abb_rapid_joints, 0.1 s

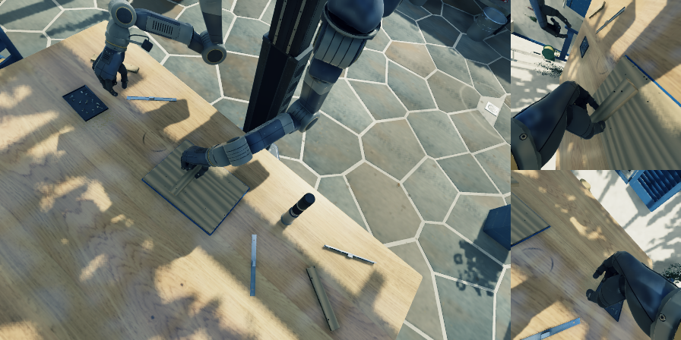R joints 24 1 9 114 24 -86 -39, 399 -313 154, 0 0 -100, 98 17 0, 14, tips 15 26 124, 15 67 126, 6 43 74, -10 40 66, -21 39 60. L joints 20 1 -29 97 36 -71 -89, 427 51 85, 38 -1 -92, -6 100 -3, 15, tips 14 -24 124, 15 -63 125, 7 -45 63, -11 -43 56, -22 -42 51. Torso joints 659. Base. Camera 664 346 907, -42 -15 -89, -63 76 17
T_ROB_R: MoveAbsJ [24.0,0.9,9.3,113.7,24.2,-86.1,-38.9], vmax, fine, tool0;
T_ROB_R: g_MoveTo 14.2;
T_ROB_R: Set_thumb [15.1,26.2,124.4];
T_ROB_R: Set_index [15.1,67.3,125.6];
T_ROB_R: Set_middle [6.3,43.5,74.2];
T_ROB_R: Set_ring [-9.7,40.0,65.8];
T_ROB_R: Set_little [-21.4,39.1,59.7];
T_ROB_L: MoveAbsJ [19.7,0.7,-29.0,97.2,35.6,-70.8,-88.5], vmax, fine, tool0;
T_ROB_L: g_MoveTo 15.4;
T_ROB_L: Set_thumb [13.5,-23.5,124.4];
T_ROB_L: Set_index [15.2,-63.1,125.4];
T_ROB_L: Set_middle [6.7,-44.8,62.7];
T_ROB_L: Set_ring [-10.5,-43.0,55.8];
T_ROB_L: Set_little [-21.9,-41.8,50.9];
Set_torso [658.8];
Set_base [0.0,0.0,0.0];

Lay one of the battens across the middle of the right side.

T_ROB_R: MoveAbsJ [24.0,1.0,9.2,113.6,24.2,-86.0,-38.9], vmax, fine, tool0;
T_ROB_R: g_MoveTo 13.9;
T_ROB_R: Set_thumb [14.9,26.6,124.4];
T_ROB_R: Set_index [14.9,67.2,125.7];
T_ROB_R: Set_middle [6.3,43.4,73.6];
T_ROB_R: Set_ring [-9.7,40.0,65.9];
T_ROB_R: Set_little [-21.3,39.1,59.8];
T_ROB_L: MoveAbsJ [22.7,-2.8,-25.6,95.1,37.9,-71.4,-97.7], vmax, fine, tool0;
T_ROB_L: g_MoveTo 0.8;
T_ROB_L: Set_thumb [14.7,-37.5,121.4];
T_ROB_L: Set_index [17.5,-50.7,121.3];
T_ROB_L: Set_middle [6.7,-44.3,63.1];
T_ROB_L: Set_ring [-10.7,-42.7,55.8];
T_ROB_L: Set_little [-21.3,-41.1,51.2];
